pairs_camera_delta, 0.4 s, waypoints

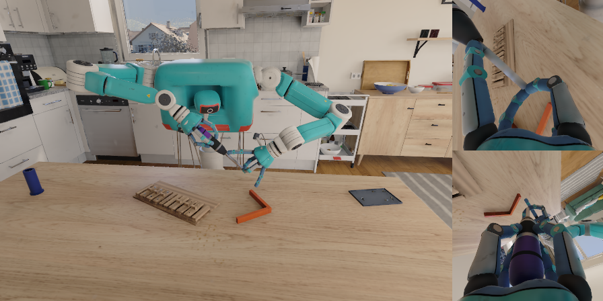R -54 -35 891, 73 65 18, 68 -70 -21, 29, tips 0 -21 123, 20 0 122, 0 21 122, -21 0 122. L 62 72 922, -77 54 34, 12 -39 91, 0, tips 0 4 111, 85 0 117, 0 -5 111, -84 0 118. Base. Camera 535, -2 -92 -40

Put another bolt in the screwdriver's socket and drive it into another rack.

R: position x=-10 y=-3 z=-1 rotation rx=+12.5 ry=+11.5 rz=+1.3 grip=-15 thumb thumb_x=+1 thumb_y=+23 thumb_z=-13 index index_x=-28 index_y=-3 index_z=-17 middle middle_x=-2 middle_y=-31 middle_z=-19 ring ring_x=+31 ring_y=-3 ring_z=-20 | L: position x=+0 y=+0 z=+0 rotation rx=+0.0 ry=+0.1 rz=-0.1 grip=+1 thumb thumb_x=+0 thumb_y=-1 thumb_z=-1 index index_x=-1 index_y=+0 index_z=+0 middle middle_x=+0 middle_y=+4 middle_z=-3 ring ring_x=+0 ring_y=+0 ring_z=+0 | base forward=+0 left=+0 turn_left=+0.0
